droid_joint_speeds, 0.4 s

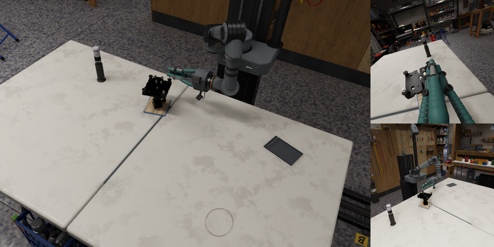R joints 31 -66 51 123 -86 105 115, 433 -198 187, -3 -99 -11, -89 -3 46, 14. Torso joints 680. Base. Camera 1534 391 1098, -64 -29 -71, -45 89 4

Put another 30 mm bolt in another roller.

[0.00, -0.01, 0.04, -0.01, 0.02, -0.02, 0.04, 1.00, 0.000, 0.000, 0.000, 0.000]
